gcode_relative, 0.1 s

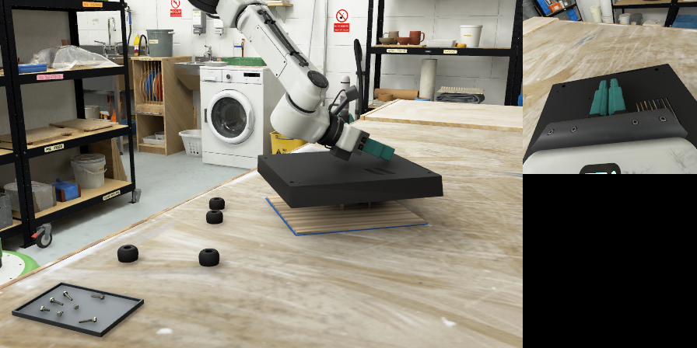R 978 298 125, 71 59 -39, 64 -77 0, 6. Base. Camera 1252 -825 375, -44 86 -26, 89 45 0

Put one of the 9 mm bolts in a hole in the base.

G91 G1 X0.8 Y0.7 Z-0.3 A0.0 B0.0 C0.0 S0.3
